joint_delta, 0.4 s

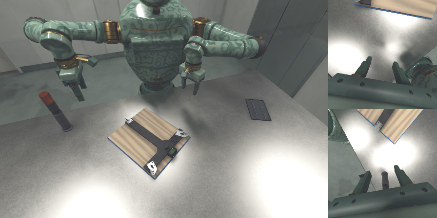R joints 139 59 -104 102 151 -123 -11, 521 -323 216, 0 0 -100, 99 10 0, 65. L joints 110 38 -82 124 137 -119 76, 440 130 121, 0 0 -100, -77 -64 0, 59. Torso joints 162. Base. Camera 1038 -59 643, -68 7 -73, 11 99 0

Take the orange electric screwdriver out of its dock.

R612507396442548477731498 L504500500501504499502500 T498 B500500500
